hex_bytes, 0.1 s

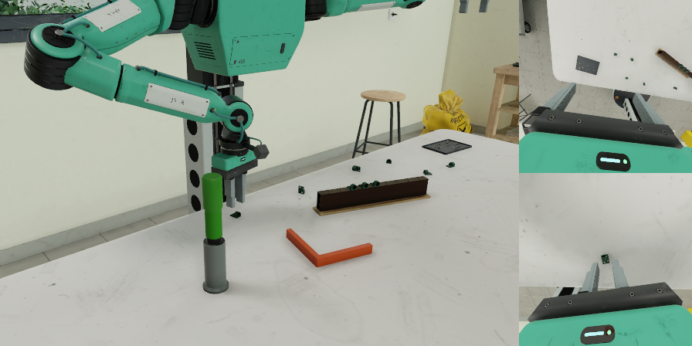R -54 456 990, 0 100 0, -61 0 -79, 25. L 617 39 1405, -1 100 0, -76 0 -65, 110. Base. Camera 500, 0 36 93, 100 0 0

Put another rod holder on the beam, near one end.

8007FA823800800800C56800800800800800800000800800800
